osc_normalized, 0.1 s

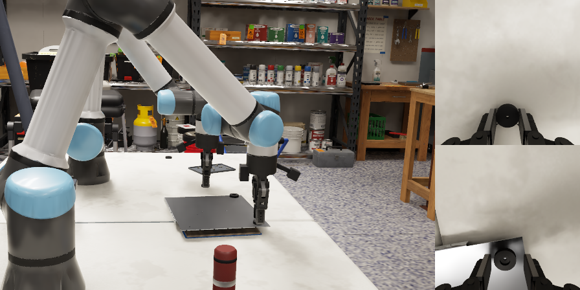R 529 -102 57, 1 0 -100, -9 -100 0, 38. L 442 299 37, 0 0 -100, 9 100 0, 26. Camera 232 -1391 485, 14 97 -19, 99 -13 4

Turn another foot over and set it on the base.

[0.003, 0.002, 0.065, 0.011, 0.008, 0.000, -0.04, 0.007, -0.032, 0.109, -0.031, -0.029, 0.000, 0.62]
